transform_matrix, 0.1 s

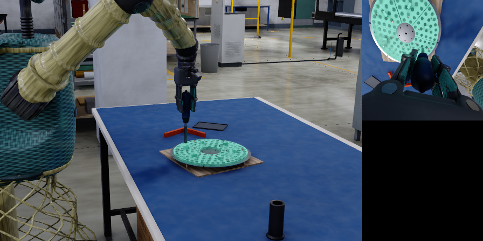R 614 -41 205, 0 2 -100, -99 -15 0, 34. Base. Camera 370 -1765 646, 12 95 -27, 99 -13 0
matrix: 0.152 -0.988 0.000 0.614 -0.988 -0.152 0.015 -0.041 -0.015 -0.002 -1.000 0.205; gripper: 0.034
base: 0.000 0.000 0.000

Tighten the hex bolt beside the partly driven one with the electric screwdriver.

matrix: 0.152 -0.988 0.002 0.634 -0.988 -0.152 0.016 -0.037 -0.016 -0.005 -1.000 0.208; gripper: 0.024
